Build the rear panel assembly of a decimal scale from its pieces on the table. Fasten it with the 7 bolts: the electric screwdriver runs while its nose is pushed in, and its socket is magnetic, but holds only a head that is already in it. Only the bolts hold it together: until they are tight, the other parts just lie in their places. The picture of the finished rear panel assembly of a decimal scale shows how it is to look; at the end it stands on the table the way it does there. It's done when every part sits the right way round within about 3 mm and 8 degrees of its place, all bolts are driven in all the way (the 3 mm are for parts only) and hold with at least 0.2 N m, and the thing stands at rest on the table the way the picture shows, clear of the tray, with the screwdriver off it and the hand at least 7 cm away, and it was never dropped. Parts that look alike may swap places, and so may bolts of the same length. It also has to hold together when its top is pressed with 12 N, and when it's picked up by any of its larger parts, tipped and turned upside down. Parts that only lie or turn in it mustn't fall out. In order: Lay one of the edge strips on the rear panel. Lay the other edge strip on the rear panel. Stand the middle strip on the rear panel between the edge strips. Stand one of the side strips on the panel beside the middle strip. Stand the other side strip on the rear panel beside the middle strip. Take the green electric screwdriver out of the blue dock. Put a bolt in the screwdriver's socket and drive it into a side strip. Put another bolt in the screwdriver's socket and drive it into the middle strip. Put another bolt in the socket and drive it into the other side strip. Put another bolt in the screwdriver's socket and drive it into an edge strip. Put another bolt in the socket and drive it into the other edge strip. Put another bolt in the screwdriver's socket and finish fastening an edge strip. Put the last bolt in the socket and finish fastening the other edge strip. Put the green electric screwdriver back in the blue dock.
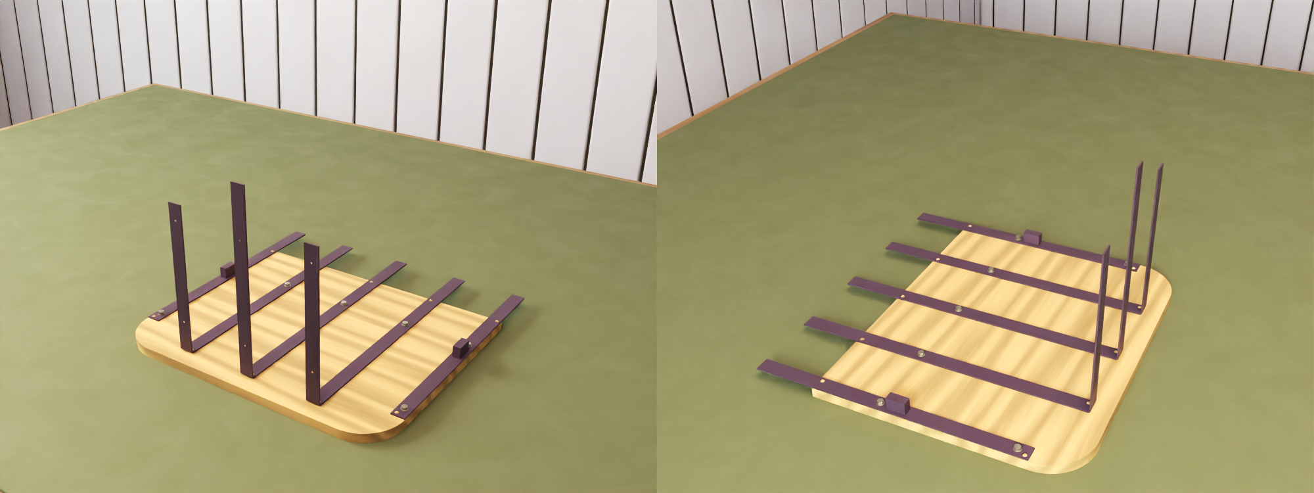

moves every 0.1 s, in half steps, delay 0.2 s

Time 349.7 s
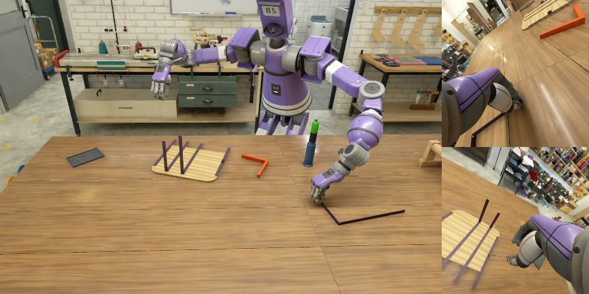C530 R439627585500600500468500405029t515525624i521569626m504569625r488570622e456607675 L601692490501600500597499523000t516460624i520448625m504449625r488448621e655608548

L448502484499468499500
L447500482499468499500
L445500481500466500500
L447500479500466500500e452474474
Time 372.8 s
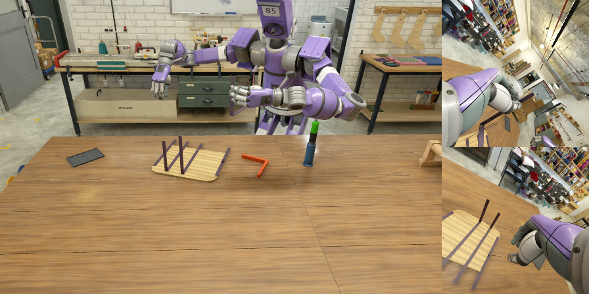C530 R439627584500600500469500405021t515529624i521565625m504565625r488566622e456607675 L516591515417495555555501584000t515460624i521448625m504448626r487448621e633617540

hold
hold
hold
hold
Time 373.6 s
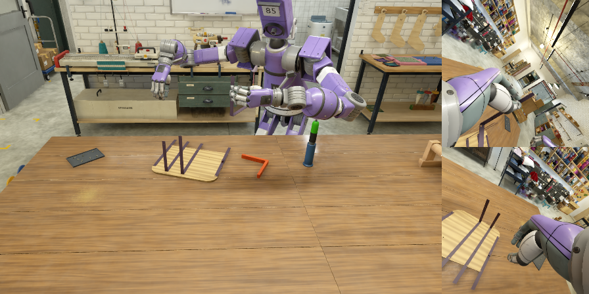C530 R439627584500600500469500405021t515529624i521565625m504565625r488566622e456607675 L516591515417495555555501584000t515460624i521448625m504448626r487448621e633617540

hold
hold
hold
hold
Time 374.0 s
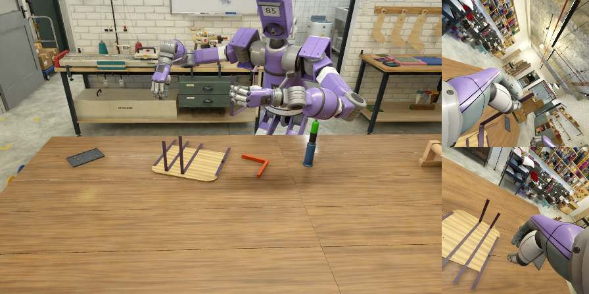C530 R439627584500600500469500405021t515529624i521565625m504565625r488566622e456607675 L516591515417495555555501584000t515460624i521448625m504448626r487448621e633617540

hold
hold
hold
hold
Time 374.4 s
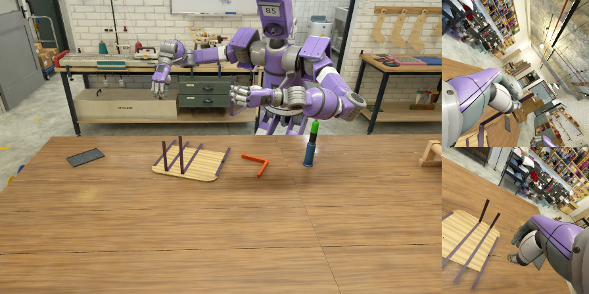C530 R439627584500600500469500405021t515529624i521565625m504565625r488566622e456607675 L516591515417495555555501584000t515460624i521448625m504448626r487448621e633617540

hold
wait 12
L500490500
L500476500
L500462500
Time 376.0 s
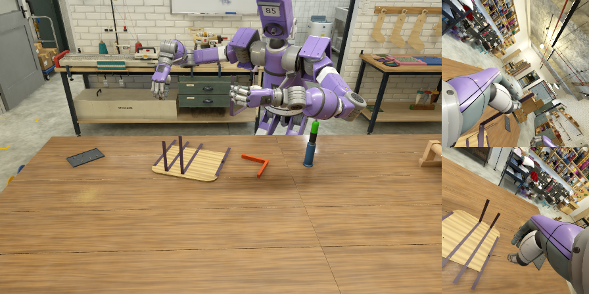C530 R439627584500600500469500405021t515529624i521565625m504565625r488566622e456607675 L516591515417495555555501584000t515460624i521448625m504448626r487448621e633617540

L500454500
L500456500
L501462499
L501478499
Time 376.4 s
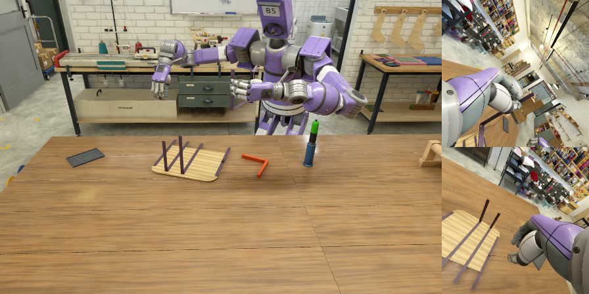C530 R439627584500600500469500405021t515529624i521565625m504565625r488566622e456607675 L516584515417495555555500584000t515460624i521448625m504448626r487448621e633613539

L500490500
hold
hold
Lm501503498
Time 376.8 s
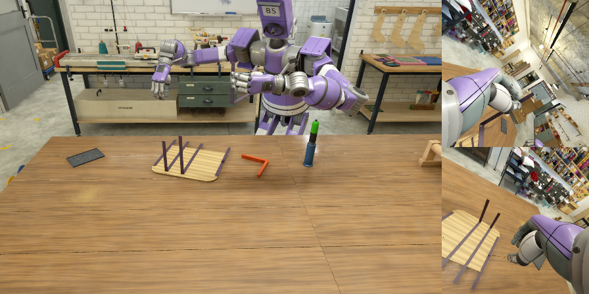C530 R439627584500600500469500405021t515529624i521565625m504565625r488566622e456607675 L516579515417496555555500584000t515460624i521448625m504448626r487448621e633610538

hold
hold
Lm500502499
B500498501
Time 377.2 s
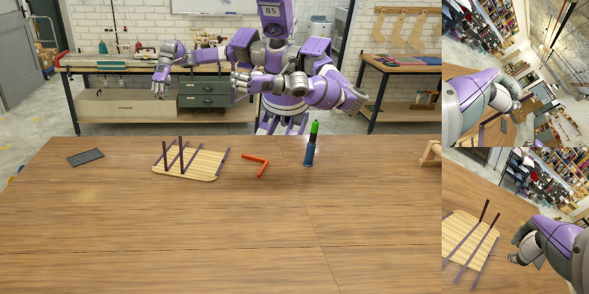C530 R439627584500600500469500405021t515529624i521565625m504565625r488566622e456607675 L516578515416495555555501584000t515460624i521448625m504448625r487448621e633610538

B501495503
Lt502489496 B502491505
B502487507
B503484509
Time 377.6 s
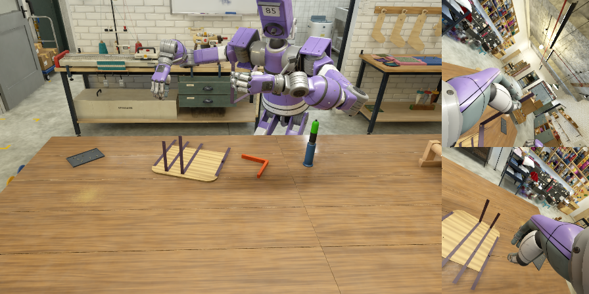C530 R438627584500600500469500405021t515529624i521565625m504565625r488566622e455607675 L516578515416495555555501584000t515460624i521448625m504448625r487448621e632610538

B503480511
L500500500 B504477513
B504474515
B505471517
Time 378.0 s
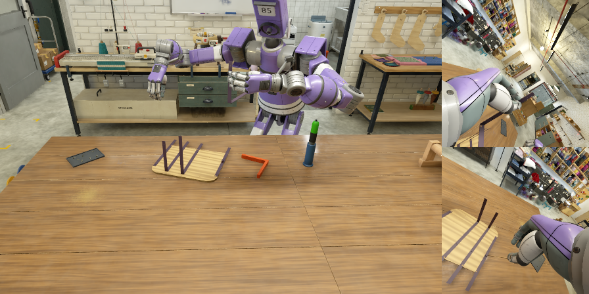C530 R434627583500600500472500404021t515529624i521565625m504565625r488566622e448607675 L513578516415495552552501585000t515460624i521448625m504448625r487448621e629610542

B506469518
B506466519
B507464521
B507463522
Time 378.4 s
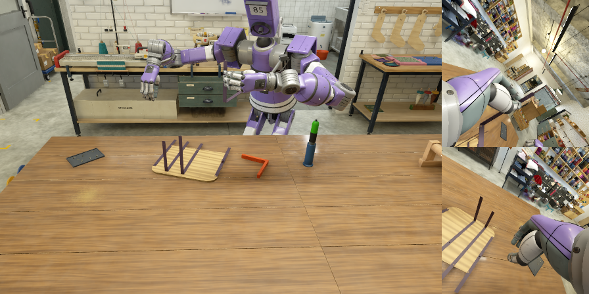C530 R426627581500600500477500403021t515529624i521565625m504565625r488566622e436607673 L509578518412495548548501588000t515460624i521448625m504448625r487448621e623610550

B507462522
B507462521
B507462522
B507461523
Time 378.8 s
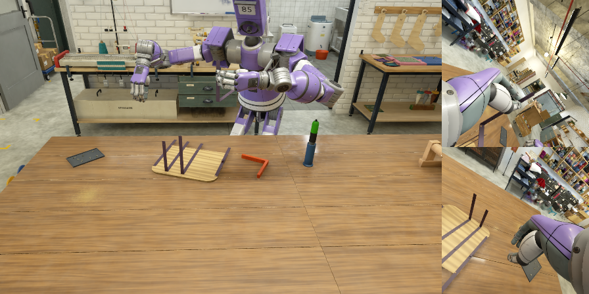C530 R416627577500600500483500401021t515529624i521565625m504565625r488566622e420607670 L502579519410495542542500591000t515460624i521448625m504448625r487448621e615610559

B507461522
B507462522
B506464521
B506465520
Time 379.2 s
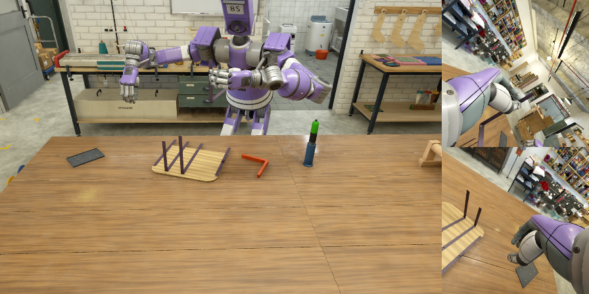C530 R406627573500600500489500401021t515529624i521565625m504565625r488566622e403607665 L496578521407495536536501593000t515460624i521448625m504448625r487448621e605610567

B506466519
B506469518
B505472516
B504475514
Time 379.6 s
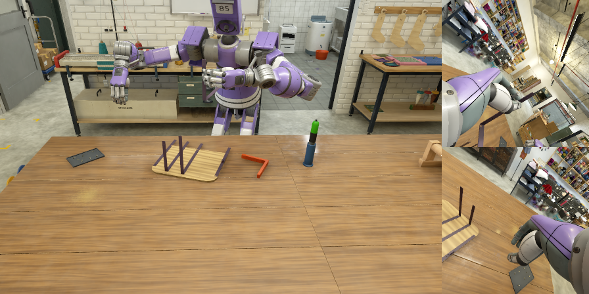C530 R396627568500600500495500400021t515529624i521565625m504565625r488566622e389607660 L490578522405495531531501595000t515460624i521448625m504448625r487448621e596610575

B504477513
B504480511
B503484509
B502488507
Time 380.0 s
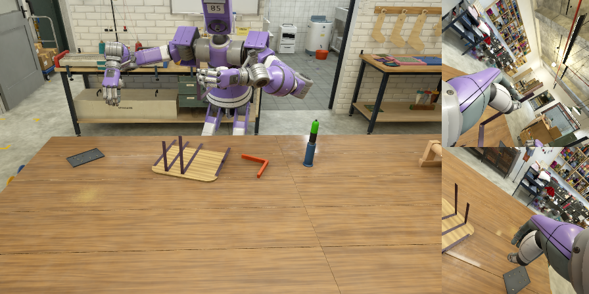C530 R390627565500600500500500400021t515529624i521565625m504565625r488566622e378607656 L485578522404495526526501596000t515460624i521448625m504448625r487448621e589610580

B501492505
hold
hold
Li500505498
